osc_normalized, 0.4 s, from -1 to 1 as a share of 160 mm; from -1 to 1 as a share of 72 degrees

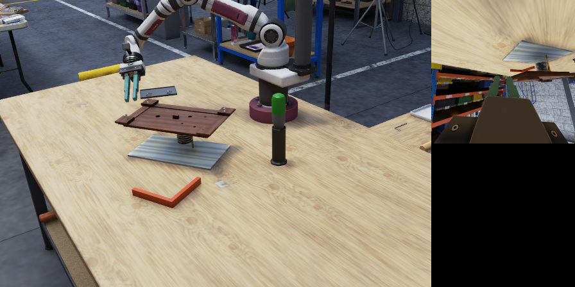R 450 -185 125, 44 73 -53, -79 59 15, 16. Camera 957 1205 667, -45 -77 -45, -84 53 -6

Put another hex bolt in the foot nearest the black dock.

[-0.311, -0.525, -0.170, -0.144, 0.178, -0.141, 0.53]
